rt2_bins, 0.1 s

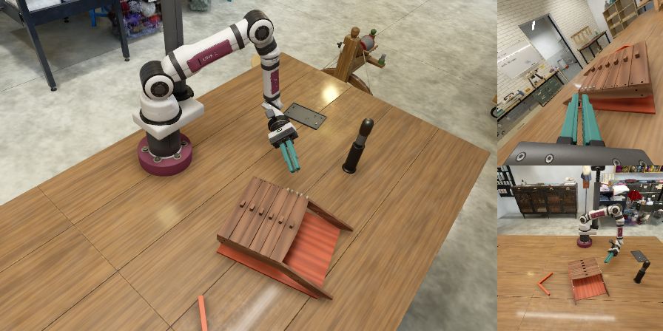R 373 171 106, 81 -57 -17, -54 -58 -61, 6. Camera 682 -484 829, -41 56 -72, 75 65 8

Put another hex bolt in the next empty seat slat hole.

0 129 126 130 104 138 142 255
